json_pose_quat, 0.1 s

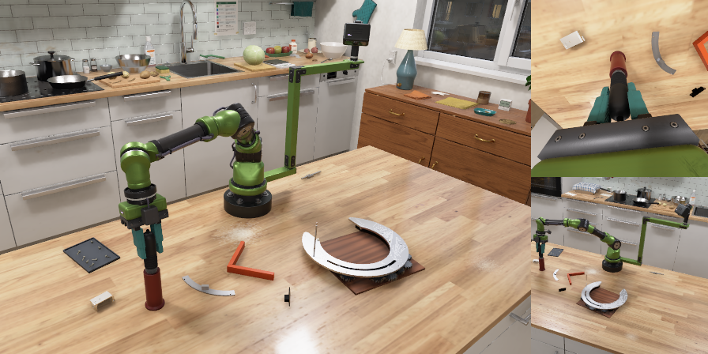R 280 -479 164, 16 0 -99, 0 100 0, 31. Camera 1101 -796 747, -71 56 -42, 61 79 3
{"arm": {"position": [0.280, -0.479, 0.164], "rotation": [0.079, -0.001, 0.997, 0.000], "gripper": 0.031}}

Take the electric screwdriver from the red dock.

{"arm": {"position": [0.280, -0.480, 0.164], "rotation": [0.079, -0.001, 0.997, -0.001], "gripper": 0.000}}
